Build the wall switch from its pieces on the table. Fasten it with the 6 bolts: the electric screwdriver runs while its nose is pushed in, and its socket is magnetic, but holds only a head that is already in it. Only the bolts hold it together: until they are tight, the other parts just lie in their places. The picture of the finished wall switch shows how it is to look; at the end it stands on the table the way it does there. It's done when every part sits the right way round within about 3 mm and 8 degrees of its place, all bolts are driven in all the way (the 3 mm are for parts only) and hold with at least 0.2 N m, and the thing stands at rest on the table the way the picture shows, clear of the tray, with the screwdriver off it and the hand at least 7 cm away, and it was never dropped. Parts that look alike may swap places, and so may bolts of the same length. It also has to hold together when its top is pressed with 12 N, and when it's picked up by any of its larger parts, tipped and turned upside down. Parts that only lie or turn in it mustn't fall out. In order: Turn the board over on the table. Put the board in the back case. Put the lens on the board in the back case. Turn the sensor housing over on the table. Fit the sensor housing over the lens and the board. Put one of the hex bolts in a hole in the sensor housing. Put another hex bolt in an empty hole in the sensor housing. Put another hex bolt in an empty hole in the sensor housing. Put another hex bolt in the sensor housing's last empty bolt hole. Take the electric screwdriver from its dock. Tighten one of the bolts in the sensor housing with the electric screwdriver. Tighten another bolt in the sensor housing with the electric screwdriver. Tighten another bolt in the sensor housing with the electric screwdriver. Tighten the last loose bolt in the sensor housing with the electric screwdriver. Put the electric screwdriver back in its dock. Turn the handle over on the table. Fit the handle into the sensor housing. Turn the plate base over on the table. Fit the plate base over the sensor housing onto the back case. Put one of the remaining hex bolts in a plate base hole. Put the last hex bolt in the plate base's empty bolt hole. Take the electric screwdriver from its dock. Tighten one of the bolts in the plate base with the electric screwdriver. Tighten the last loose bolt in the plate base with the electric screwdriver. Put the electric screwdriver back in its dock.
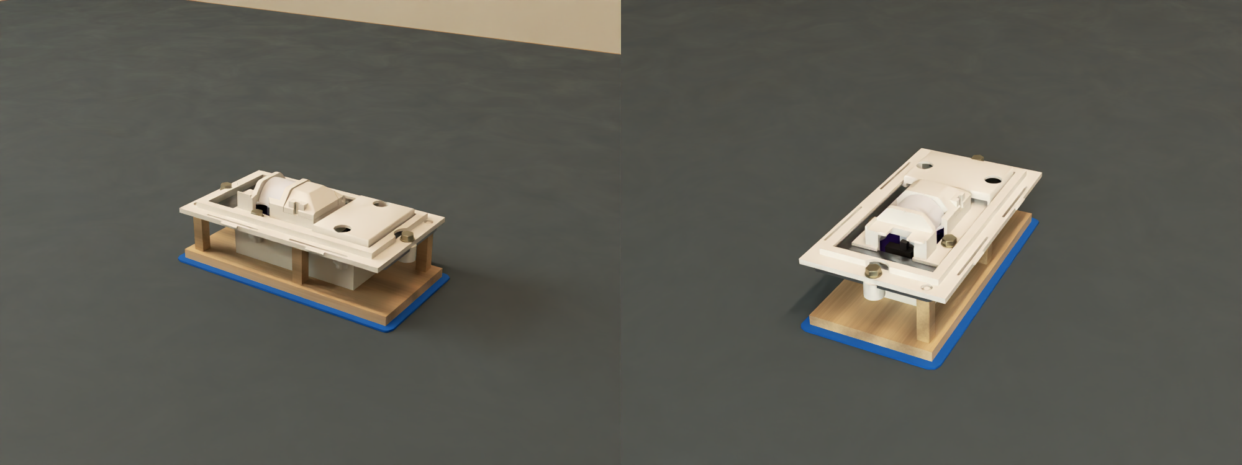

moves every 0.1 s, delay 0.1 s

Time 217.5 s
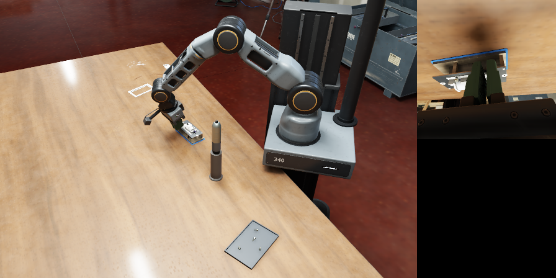C538 R469725562525595519441500581006e516619540

R500502500
R500502500
R500502500
R501502500
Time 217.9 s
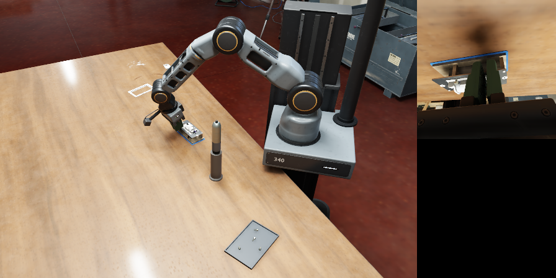C538 R469726562525595519441500581006e516620540

R500502500
R500502500
R500502500
R500502500
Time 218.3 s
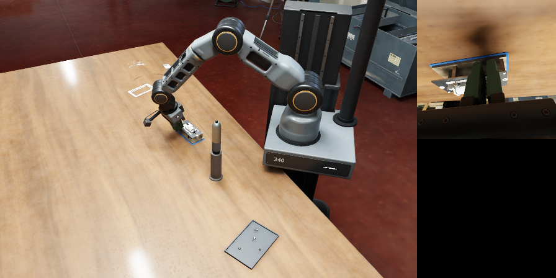C538 R469726562525595519441500581006e516620540

R500500500
hold
hold
hold
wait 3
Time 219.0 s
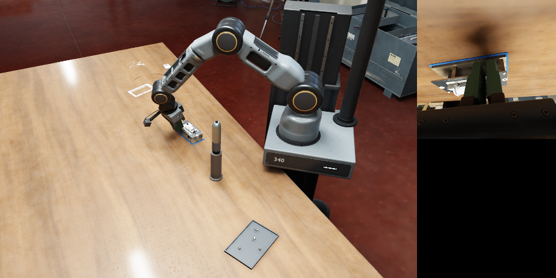C538 R469726562525595519441500581006e516620540

hold
hold
R500501499
R500502499
R501502499
R501502500
hold
R500502501
hold
R499501500
hold
R500502499
hold
R500501499
R500501500
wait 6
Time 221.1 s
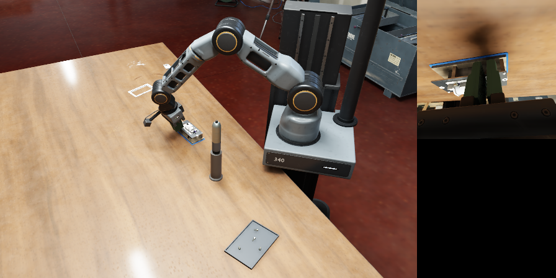C538 R469726562525595519441500581006e516620540

R500501500500500500506
R500500500
hold
hold
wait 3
